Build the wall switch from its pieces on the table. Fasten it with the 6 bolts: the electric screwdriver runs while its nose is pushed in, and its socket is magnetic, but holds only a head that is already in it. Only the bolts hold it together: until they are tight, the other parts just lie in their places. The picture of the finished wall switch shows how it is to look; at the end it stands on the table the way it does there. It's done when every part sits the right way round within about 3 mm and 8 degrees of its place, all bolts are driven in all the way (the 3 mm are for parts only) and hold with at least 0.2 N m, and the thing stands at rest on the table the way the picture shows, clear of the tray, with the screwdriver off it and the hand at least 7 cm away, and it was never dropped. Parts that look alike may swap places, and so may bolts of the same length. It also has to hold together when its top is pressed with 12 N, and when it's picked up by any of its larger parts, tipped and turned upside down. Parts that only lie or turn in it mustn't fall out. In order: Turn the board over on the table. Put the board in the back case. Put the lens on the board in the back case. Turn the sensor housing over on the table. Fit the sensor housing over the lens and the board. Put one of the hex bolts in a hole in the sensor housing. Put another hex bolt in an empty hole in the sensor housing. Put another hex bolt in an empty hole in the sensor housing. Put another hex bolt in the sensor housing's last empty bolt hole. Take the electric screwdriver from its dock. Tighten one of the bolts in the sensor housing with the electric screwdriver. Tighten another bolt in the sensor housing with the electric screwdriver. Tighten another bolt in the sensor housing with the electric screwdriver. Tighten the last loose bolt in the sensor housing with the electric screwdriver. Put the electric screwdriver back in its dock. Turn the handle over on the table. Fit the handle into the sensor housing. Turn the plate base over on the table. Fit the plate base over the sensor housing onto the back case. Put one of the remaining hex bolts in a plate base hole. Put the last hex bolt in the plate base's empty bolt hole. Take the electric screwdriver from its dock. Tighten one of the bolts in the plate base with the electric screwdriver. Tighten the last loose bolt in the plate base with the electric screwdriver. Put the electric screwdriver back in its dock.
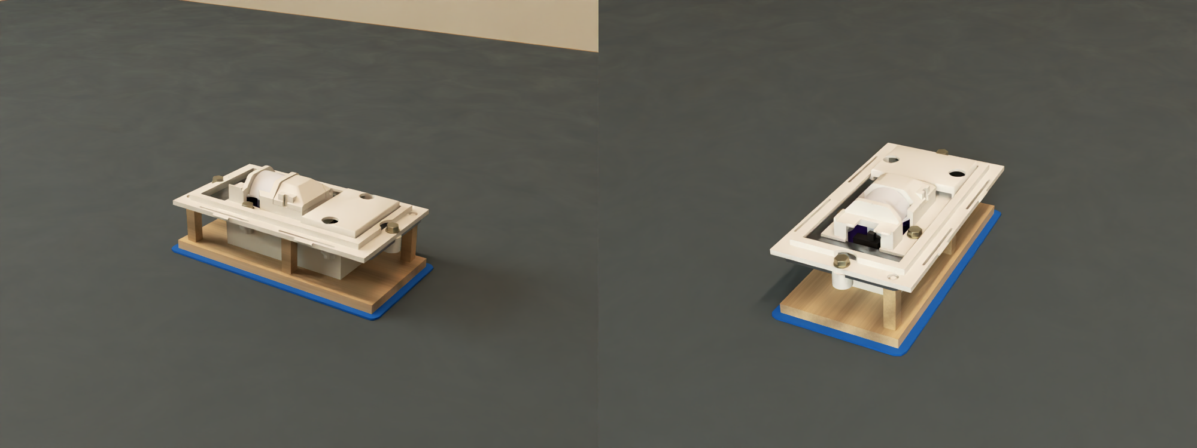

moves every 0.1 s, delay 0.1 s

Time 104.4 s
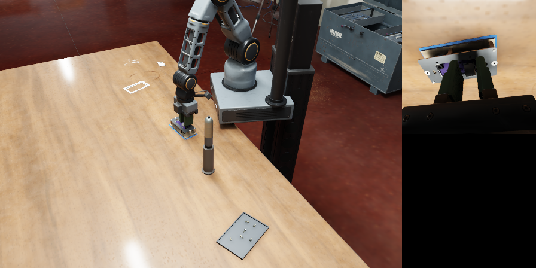C538 R484721559501600499559499419022e513596585

R499473500
R500477500
R500484500
R500492500
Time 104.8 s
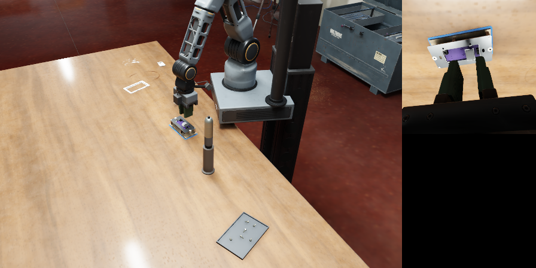C538 R484712559500600499559499419022e519592590

hold
R500500500
hold
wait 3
R500500499 B500500504
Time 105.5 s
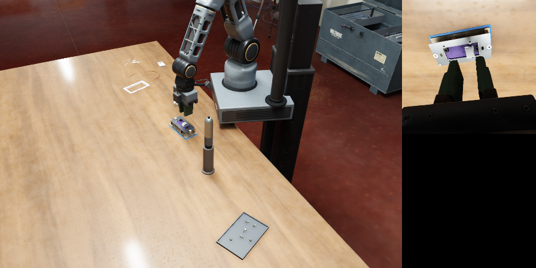C538 R484710559501600500559499419022e520591591

R502500498500499500500 B500500510
R504500495500498500500 B500500517
R505500493500497500500 B500500523
R505500493500497500500 B500500529
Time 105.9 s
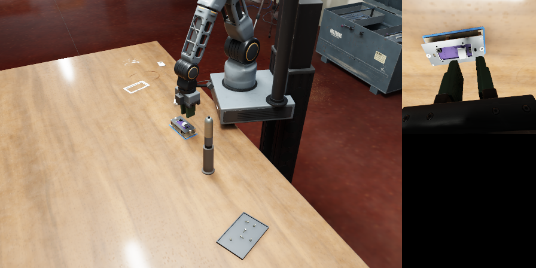C538 R488711554501600500564499424022e522591589

R506500494500497500500 B500500535
R506500494500497500500 B500500541
R506500494500498500500 B500500546
R506500494500498500500 B500500551
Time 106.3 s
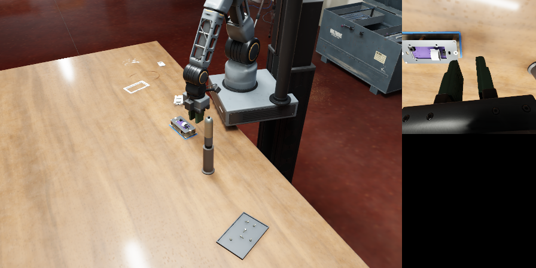C538 R498711544500600500575500434022e526591584

R506500495500497500500 B500500556
R506500496500497500500 B500500561
R506500496500498500500 B500500565
R506500497500498500500 B500500569
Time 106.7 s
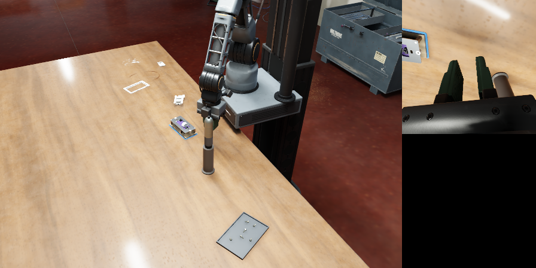C538 R511711534500600500586500450022e530591579

R505500497500498500500 B500500572
R505500498500498500500 B500500577
R506500498 B500500580
R506500499500498499500 B500500583
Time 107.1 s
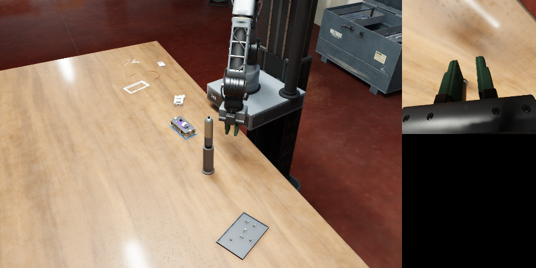C538 R532711525500600500596500472022e539591574

R505499499 B500500585
R503499499500499500500 B500500587
R503500499 B500500586
R502500500500499500500 B500500588
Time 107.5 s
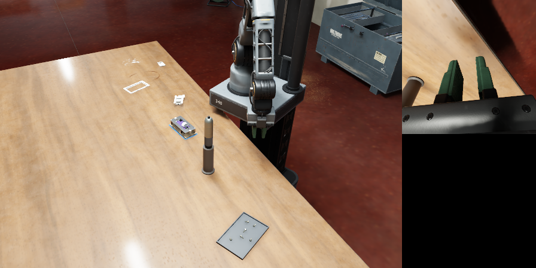C538 R556710521500600500600500498022e550591570

B500500589
R501500500 B500500588
B500500588
R500500500 B500500587
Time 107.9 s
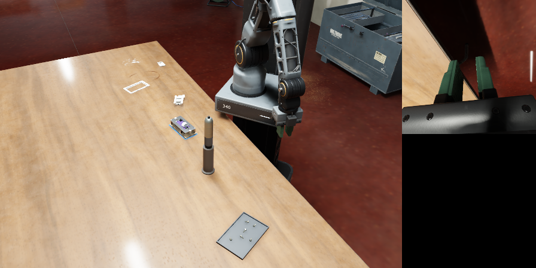C538 R582711525500600501596499528022e563592570

B500500587
R498500500 B500500583
R497500499 B500500582
R497500499500501500500 B500500579
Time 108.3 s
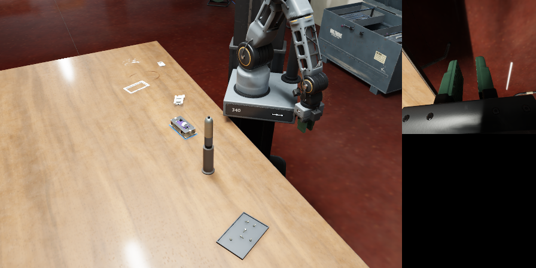C538 R600711532500600501588499548022e571592572

R497500498500502500500 B500500574
R496500497 B500500572
R496500497500501500500 B500500568
R496500497500502500500 B500500564
